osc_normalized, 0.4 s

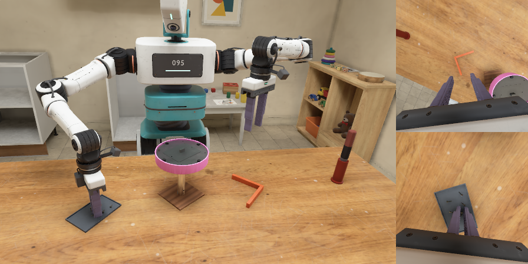R 522 -301 15, 0 0 -100, 91 40 -1, 11. L 440 230 269, 0 0 -100, 59 -81 0, 52. Base. Camera 1258 -123 655, -88 17 -44, 17 98 4

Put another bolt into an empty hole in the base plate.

[-0.001, 0.004, 0.053, 0.000, 0.000, 0.000, 1.00, 0.000, 0.000, 0.000, 0.000, 0.000, 0.000, 0.18, 0.000, 0.000, 0.000]
